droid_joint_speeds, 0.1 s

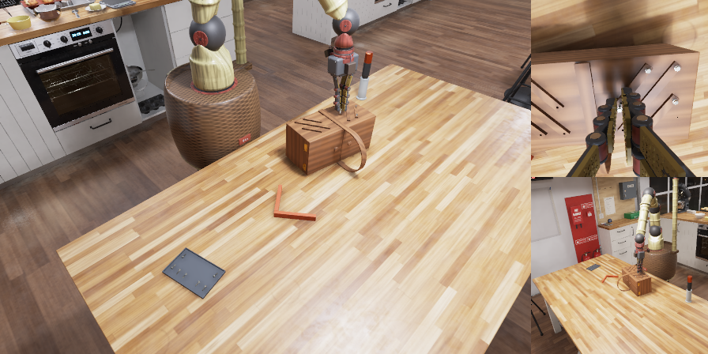R joints -30 4 35 104 -6 34 49, 468 234 948, 9 -2 -100, 23 97 0, 6. Torso joints 225. Base. Camera 1090 -684 1587, -55 49 -67, 68 73 -2

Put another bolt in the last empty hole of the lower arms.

[0.00, 0.01, 0.01, -0.01, 0.00, -0.01, 0.00, 1.00, 0.000, 0.000, 0.000, 0.00]
